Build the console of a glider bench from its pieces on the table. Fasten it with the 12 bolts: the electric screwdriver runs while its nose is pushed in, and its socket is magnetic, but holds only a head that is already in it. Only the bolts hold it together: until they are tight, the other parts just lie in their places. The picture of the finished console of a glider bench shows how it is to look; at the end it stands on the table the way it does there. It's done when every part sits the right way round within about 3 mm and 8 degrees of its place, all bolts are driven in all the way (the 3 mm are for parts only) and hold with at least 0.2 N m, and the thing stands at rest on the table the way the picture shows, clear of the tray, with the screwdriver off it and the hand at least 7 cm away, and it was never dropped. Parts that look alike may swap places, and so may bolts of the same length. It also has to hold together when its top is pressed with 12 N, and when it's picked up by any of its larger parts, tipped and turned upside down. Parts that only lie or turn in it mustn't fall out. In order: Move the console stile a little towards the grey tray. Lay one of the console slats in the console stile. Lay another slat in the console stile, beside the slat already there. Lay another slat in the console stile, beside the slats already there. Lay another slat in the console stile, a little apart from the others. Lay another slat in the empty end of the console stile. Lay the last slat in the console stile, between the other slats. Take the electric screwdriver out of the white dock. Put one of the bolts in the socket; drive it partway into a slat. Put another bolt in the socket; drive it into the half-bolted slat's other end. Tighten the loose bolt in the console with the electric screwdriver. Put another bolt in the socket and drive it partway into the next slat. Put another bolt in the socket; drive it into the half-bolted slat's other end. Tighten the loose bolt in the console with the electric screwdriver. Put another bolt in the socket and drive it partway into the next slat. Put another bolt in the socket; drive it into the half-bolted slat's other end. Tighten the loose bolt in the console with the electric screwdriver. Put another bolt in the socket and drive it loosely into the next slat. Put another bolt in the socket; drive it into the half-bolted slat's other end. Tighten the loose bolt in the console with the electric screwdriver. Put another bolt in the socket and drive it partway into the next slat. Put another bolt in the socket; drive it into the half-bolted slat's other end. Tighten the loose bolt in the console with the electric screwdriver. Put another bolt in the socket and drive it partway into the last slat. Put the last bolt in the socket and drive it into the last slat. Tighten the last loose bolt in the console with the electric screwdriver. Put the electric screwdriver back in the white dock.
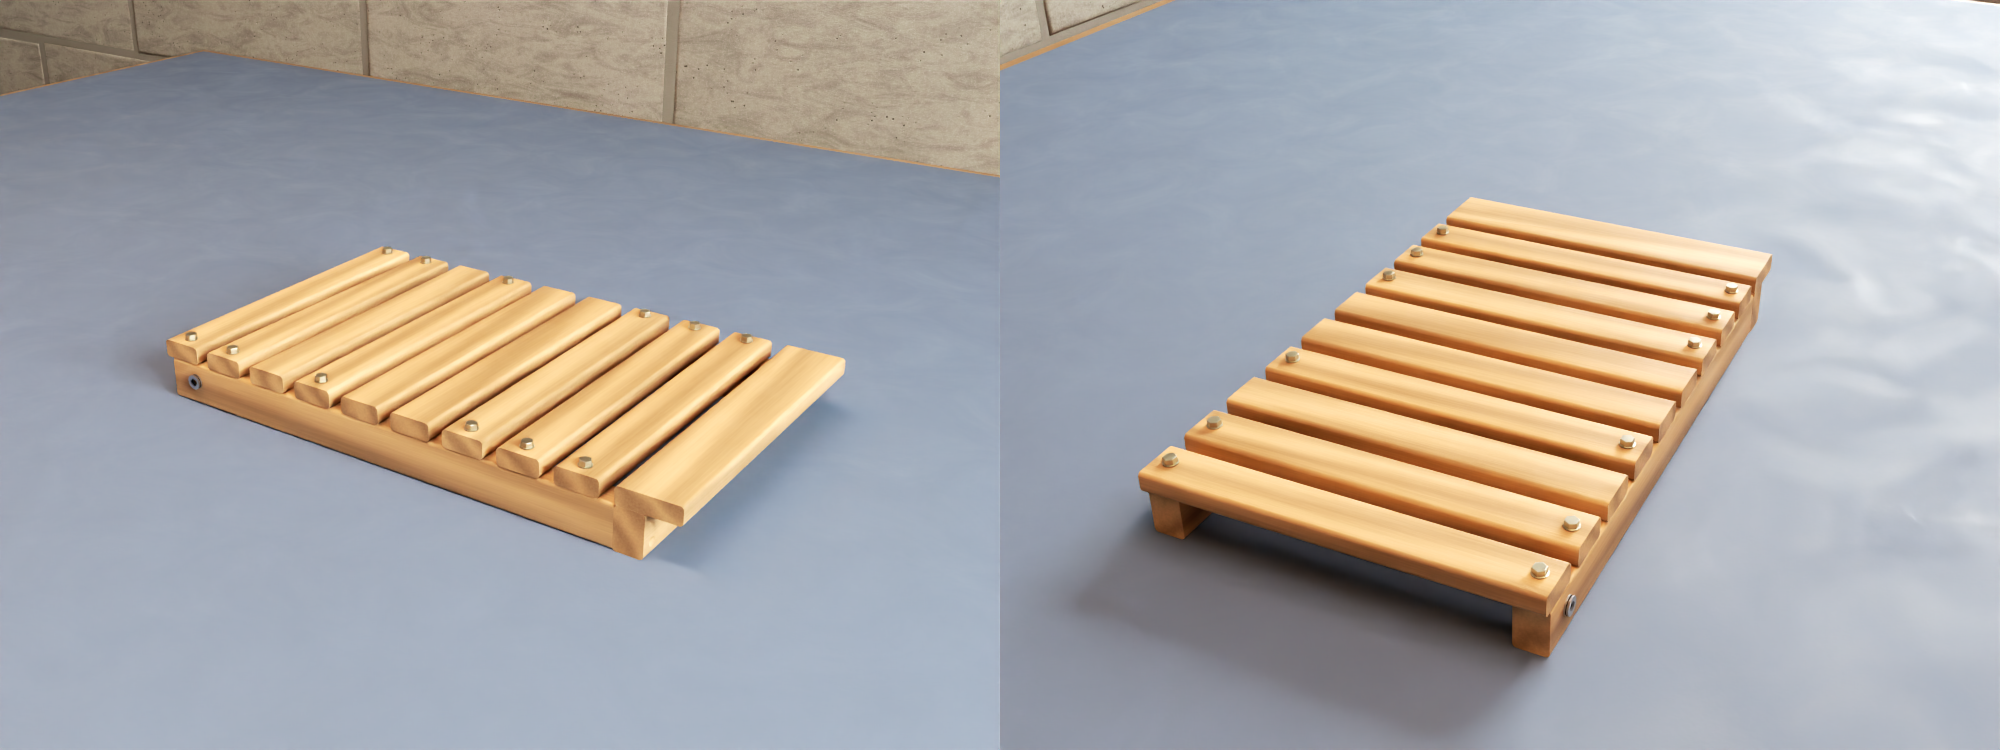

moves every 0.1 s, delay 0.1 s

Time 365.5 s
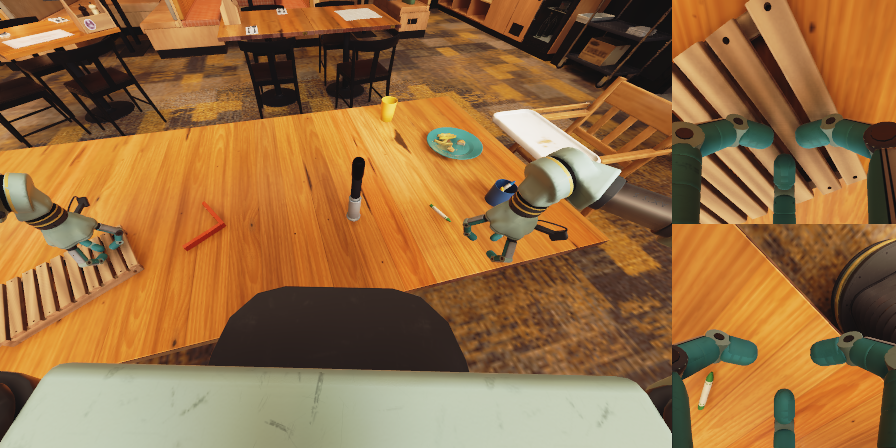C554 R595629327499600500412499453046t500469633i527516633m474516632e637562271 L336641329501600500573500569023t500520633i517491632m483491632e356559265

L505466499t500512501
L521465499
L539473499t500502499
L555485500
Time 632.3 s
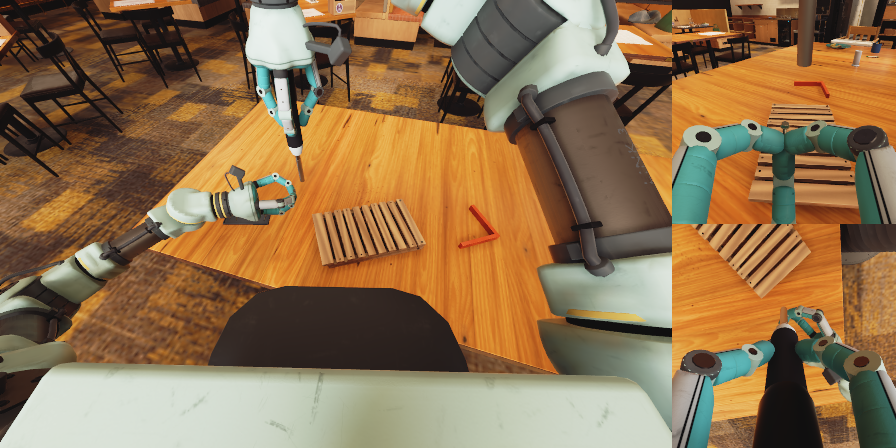C554 R475555346498600500414498450023t500482646i517510646m481510647e539518320 L473604347596510528529450418000t500508632i507496633m493496632e373597276

R490505501
R497513500500501501500
R501517500
R502515499
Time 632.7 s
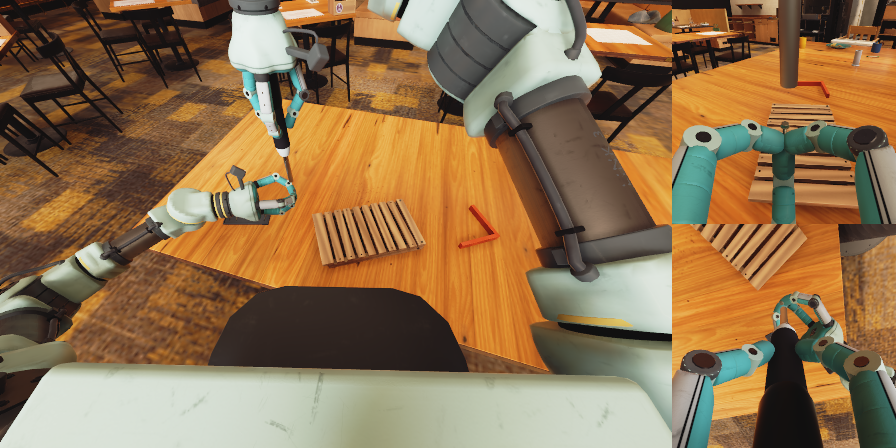C554 R472559346497600501413498452023t500482646i517510646m481510647e536521321 L473604347596510528529450418000t500508632i507496633m493496632e373597276

R502509498
hold
hold
hold
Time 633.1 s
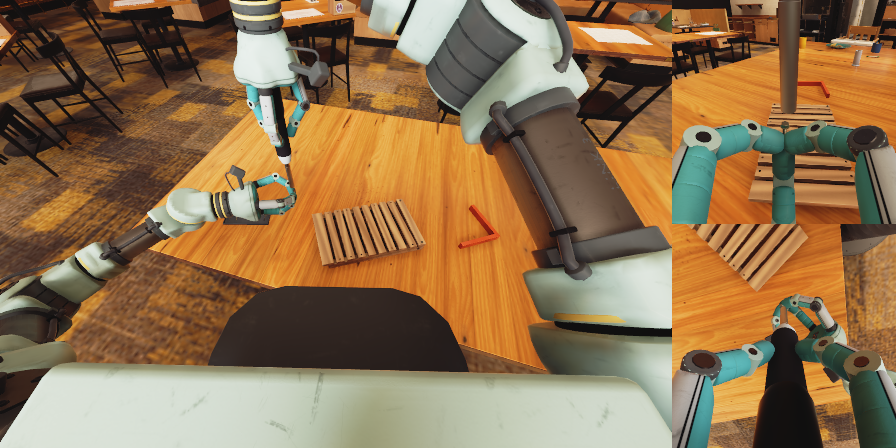C554 R472561346497600501413498452023t500482646i517510646m481510647e537523322 L473604347596510528529450418000t500508632i507496633m493496632e373597276

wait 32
L501497498
L500495498
L500493497
L500492496
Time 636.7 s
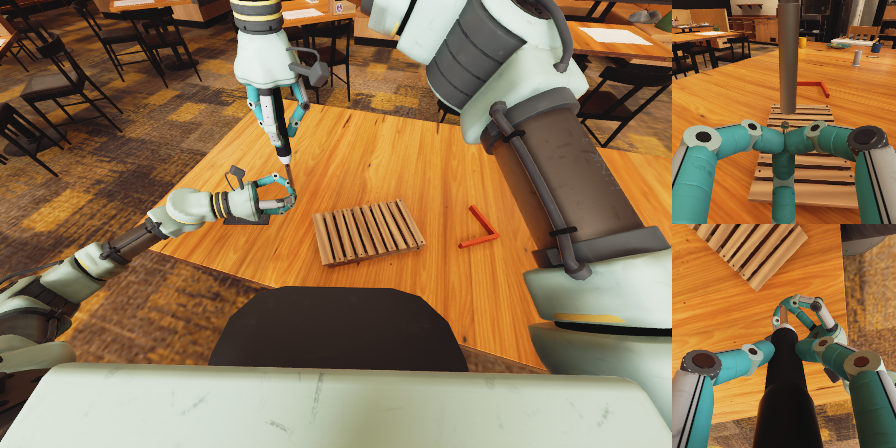C554 R473561346497600501413498452023t500482646i517510646m481510647e537523322 L473603347596510528529450418000t500508632i507496633m493496632e373596276

L501493496
hold
hold
L501498499
